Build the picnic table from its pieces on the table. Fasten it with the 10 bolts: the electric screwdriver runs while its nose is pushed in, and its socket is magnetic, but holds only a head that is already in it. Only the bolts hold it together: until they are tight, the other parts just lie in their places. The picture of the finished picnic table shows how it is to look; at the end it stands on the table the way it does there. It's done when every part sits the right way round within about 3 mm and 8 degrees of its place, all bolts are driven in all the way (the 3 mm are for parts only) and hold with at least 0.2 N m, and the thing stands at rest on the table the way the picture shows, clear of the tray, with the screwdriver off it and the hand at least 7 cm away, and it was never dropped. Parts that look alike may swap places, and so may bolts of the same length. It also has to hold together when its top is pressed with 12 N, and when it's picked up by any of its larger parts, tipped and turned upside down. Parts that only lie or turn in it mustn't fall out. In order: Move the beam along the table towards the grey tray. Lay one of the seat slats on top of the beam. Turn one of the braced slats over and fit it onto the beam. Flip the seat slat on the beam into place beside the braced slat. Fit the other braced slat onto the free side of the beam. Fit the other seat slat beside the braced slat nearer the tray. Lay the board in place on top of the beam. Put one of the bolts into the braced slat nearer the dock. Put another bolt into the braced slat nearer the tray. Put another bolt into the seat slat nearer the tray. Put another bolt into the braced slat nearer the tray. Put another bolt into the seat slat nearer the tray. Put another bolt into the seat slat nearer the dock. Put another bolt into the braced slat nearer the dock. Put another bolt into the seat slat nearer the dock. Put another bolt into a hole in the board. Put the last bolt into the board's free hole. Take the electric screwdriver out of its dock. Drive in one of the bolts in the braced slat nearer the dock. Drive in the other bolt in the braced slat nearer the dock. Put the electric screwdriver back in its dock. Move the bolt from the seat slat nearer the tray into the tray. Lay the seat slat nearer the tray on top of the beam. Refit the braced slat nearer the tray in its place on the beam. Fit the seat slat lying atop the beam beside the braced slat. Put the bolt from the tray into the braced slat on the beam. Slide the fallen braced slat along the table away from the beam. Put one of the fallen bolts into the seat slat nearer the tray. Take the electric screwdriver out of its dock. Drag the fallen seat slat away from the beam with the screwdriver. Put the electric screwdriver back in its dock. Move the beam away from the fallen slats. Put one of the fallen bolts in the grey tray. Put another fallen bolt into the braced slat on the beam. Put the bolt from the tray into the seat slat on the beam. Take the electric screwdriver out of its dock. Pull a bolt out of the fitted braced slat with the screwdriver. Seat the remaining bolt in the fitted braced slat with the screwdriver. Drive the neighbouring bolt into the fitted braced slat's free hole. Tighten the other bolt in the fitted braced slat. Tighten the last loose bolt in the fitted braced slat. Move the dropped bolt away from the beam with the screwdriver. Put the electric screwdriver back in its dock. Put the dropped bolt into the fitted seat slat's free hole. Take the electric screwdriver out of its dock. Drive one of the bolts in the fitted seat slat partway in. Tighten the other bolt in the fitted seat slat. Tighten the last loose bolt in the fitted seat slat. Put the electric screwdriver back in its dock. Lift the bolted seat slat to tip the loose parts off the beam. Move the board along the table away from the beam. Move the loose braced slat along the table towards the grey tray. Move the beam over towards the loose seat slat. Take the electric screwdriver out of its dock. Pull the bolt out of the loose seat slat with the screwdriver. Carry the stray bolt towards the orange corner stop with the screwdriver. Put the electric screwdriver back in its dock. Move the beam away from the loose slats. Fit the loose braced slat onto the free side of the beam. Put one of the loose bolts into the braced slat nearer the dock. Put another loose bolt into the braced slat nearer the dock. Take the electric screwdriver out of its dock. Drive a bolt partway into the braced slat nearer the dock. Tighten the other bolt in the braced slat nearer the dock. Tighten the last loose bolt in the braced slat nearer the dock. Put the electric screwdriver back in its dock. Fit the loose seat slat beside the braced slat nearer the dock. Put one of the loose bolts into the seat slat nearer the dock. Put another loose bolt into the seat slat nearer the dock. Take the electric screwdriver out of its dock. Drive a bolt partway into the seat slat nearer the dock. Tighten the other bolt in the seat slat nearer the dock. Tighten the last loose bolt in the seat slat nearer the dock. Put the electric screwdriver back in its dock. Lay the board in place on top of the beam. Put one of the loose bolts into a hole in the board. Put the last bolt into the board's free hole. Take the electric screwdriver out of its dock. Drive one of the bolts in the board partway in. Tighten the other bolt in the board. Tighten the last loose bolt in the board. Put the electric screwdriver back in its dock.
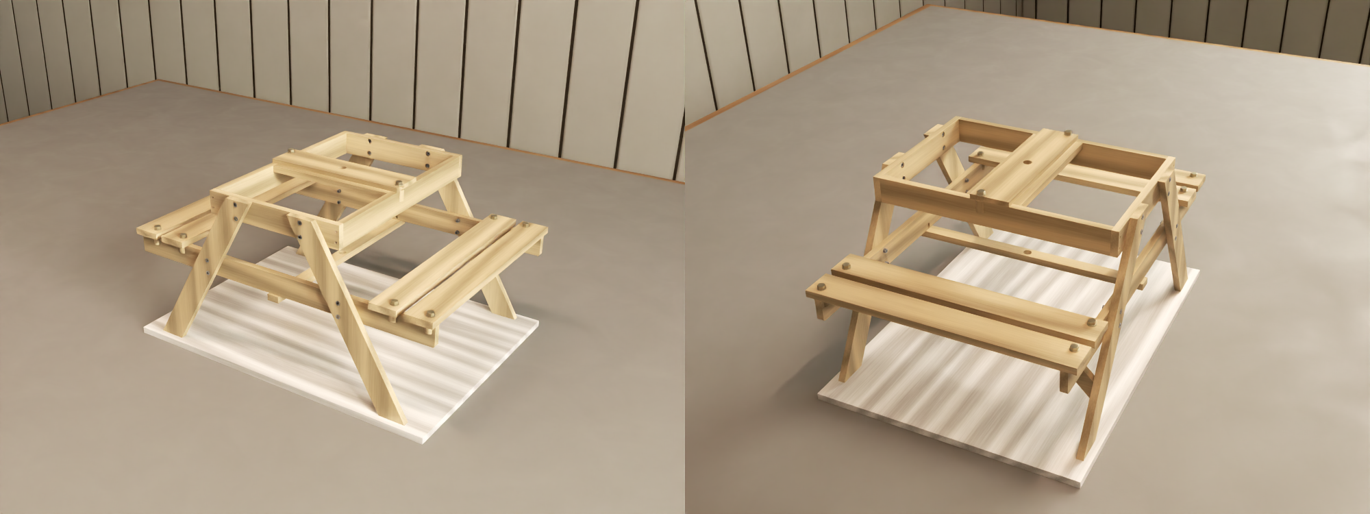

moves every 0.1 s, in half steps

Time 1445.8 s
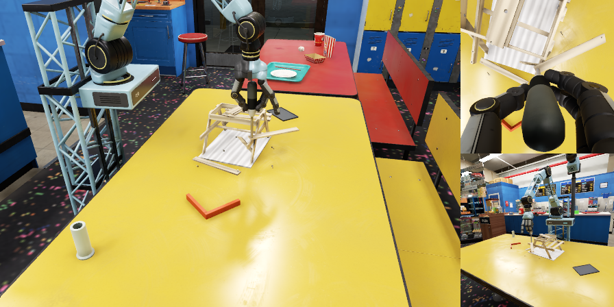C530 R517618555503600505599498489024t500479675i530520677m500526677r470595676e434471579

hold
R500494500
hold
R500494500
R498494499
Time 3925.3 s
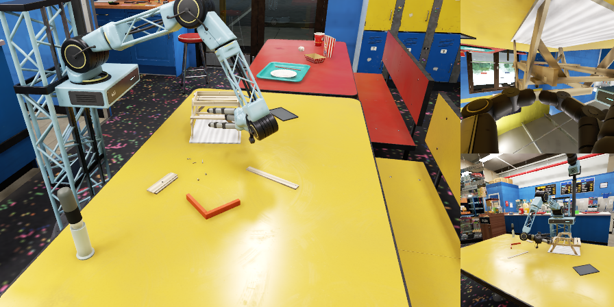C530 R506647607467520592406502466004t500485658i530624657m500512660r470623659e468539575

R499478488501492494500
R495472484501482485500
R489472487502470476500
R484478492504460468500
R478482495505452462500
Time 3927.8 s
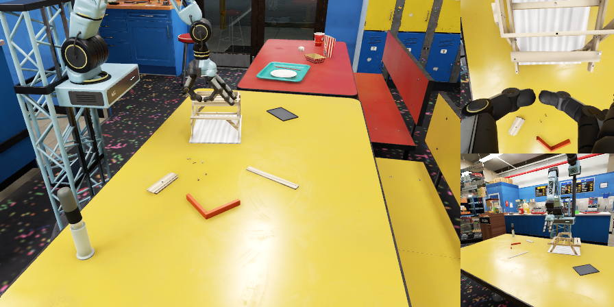C530 R469629597501600499599499490004t500485658i530624657m500512660r470623659e403466599

R486498497501484485500
R494500499499492493500
hold
hold
hold
hold
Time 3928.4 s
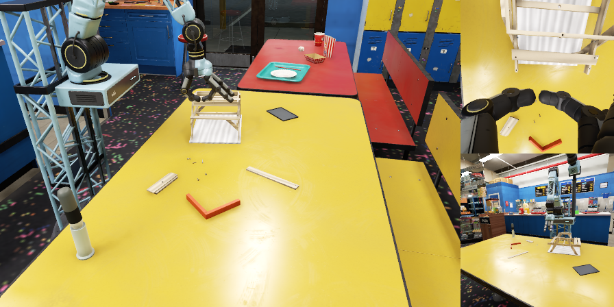C530 R468629597506600499600494495004t500485658i530624657m500512660r470623659e399464598

hold
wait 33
R499502497500502500500
R496508491500508500500
R491518484499518502500
R487534470496532503500
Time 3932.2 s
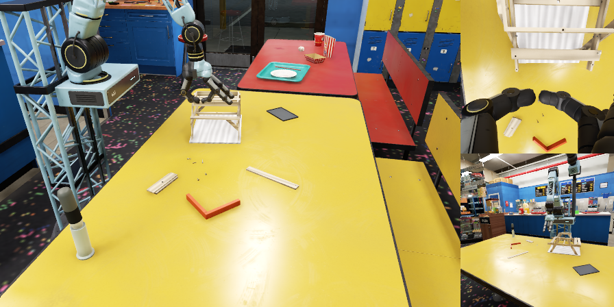C530 R467631595505600499599495488004t500485658i530624657m500512660r470623659e400465598

R481548458495544504500
R475556448495554504500
R474558443494560503500
R474560443493562505500
R474562443493560505500
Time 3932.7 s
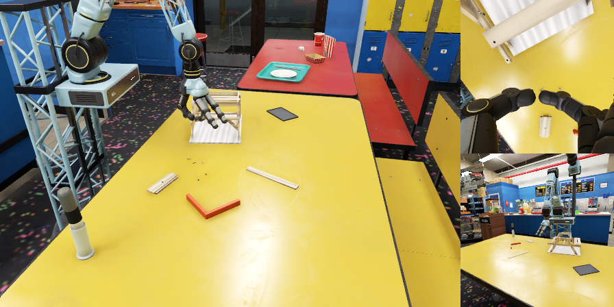C530 R461646581498600494581498441004t500485658i530624657m500512660r470623659e415472599

R476562444491560504500
R476562447491560504500
R476562447493560505500
R478562447493556505500
R481556458494544503500
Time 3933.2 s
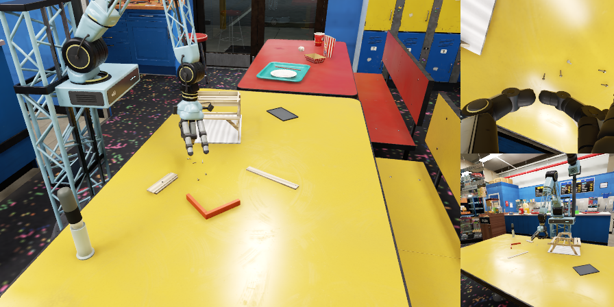C530 R454663566488599491537496407004t500485658i530624657m500512660r470623659e434485597

R487546473495530502500
R493530483497516501500
R499518493497508501500
hold
R501502503500500500500
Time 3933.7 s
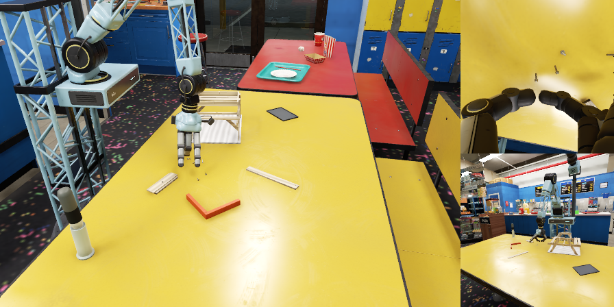C530 R453671562485598490522494403004t500485658i530624657m500512660r470623659e442492595

R500500500
hold
hold
hold
hold
hold
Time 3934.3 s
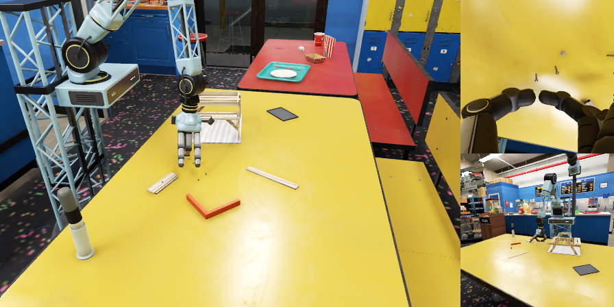C530 R453671562486599491522494403004t500485658i530624657m500512660r470623659e442492595

hold
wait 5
R502504501500498500500
R505514503500494500500
R509522505500494500500
R507528504500494500500
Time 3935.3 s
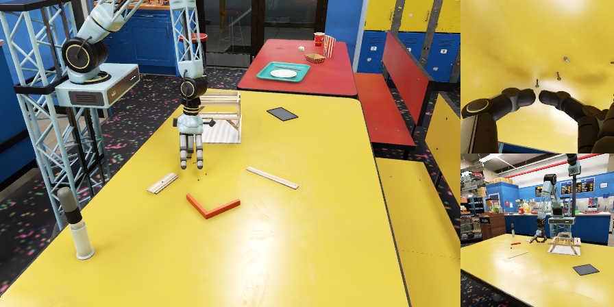C530 R454674563486599490525494403004t500485658i530624657m500512660r470623659e444494595

R504528502500494500500
R502520501
R500510500
hold
hold
hold
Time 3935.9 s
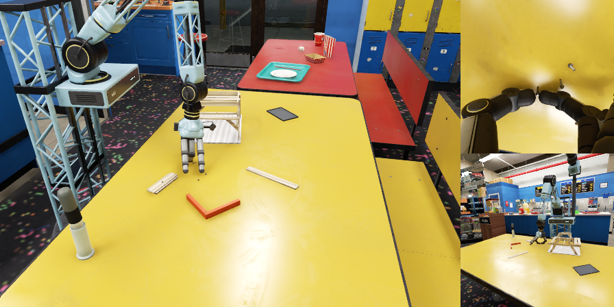C530 R454678563486599490527494404004t500485658i530624657m500512660r470623659e447498594

hold
hold
hold
hold
hold
hold
R499500497
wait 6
Rt500502500m500497500r500502498
Rt500505500m500495500
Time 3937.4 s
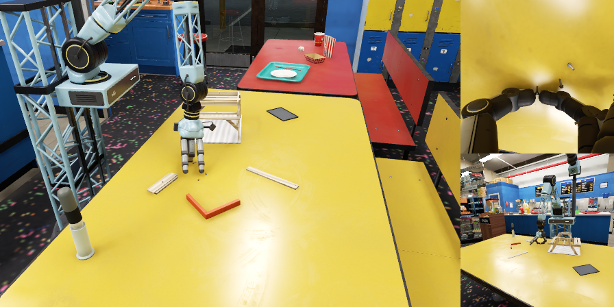C530 R454678563486599490527494404004t500485658i530624657m500512660r470623659e447498594

Rm500495500
R500496500t500504500m500496500
R500490500t500500499i500499501m500499499r500502498
R500484500i500497503r500501499
R500482500i500496503
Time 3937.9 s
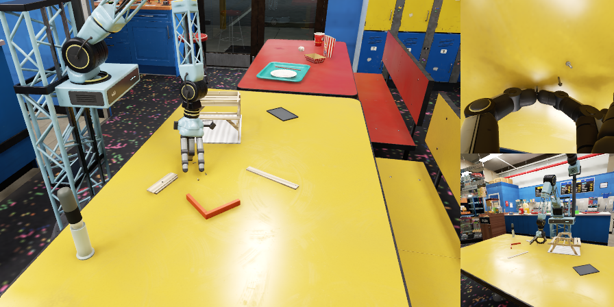C530 R454676563486599490527494404000t500487659i530624657m500510661r470621660e446496594

R500480500i500496503r500501499
R500482500
Ri500499501
R498498499
hold
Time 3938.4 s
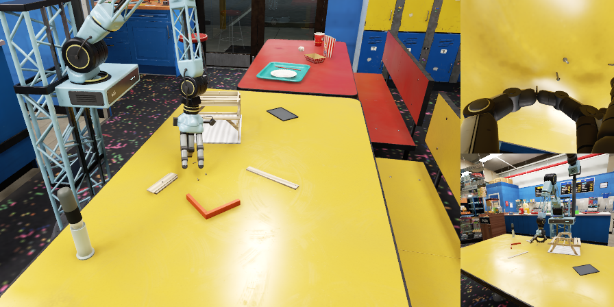C530 R454672563486599490527494404000t500487658i530620661m500510660r470619662e443493595

hold
hold
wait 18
R500498500t500501499i500499501m500498499r500502498
R501490503502504501500i500497503r500500499
R502482505504508505500t500502499i500495504m500497499r500499500
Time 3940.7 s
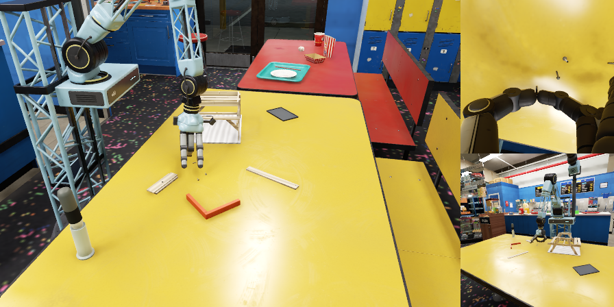C530 R454671563485598491525495403000t500487658i530618663m500510660r470616664e443493595

R504472514509516509500i500496503e483486489
R504464522514524516500i500499501r500502498
R505458530522534523500i500498501
R505458537526542528500i500498501r500504497
R507458538530544529500i500499500
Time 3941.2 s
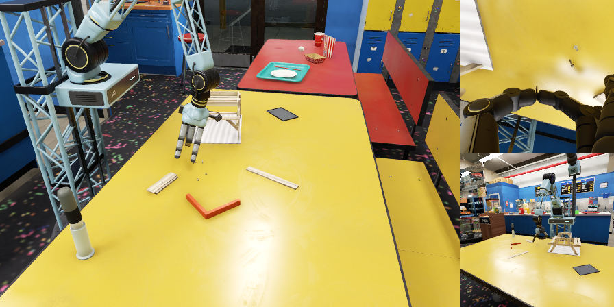C530 R455661571468594514496513401000t500487658i530613666m500509660r470612667e439490591

R506458540531546530500i500497502
R505462541531546530500
R505468541531546530500
R502472542531546530500
R500476543531546530500
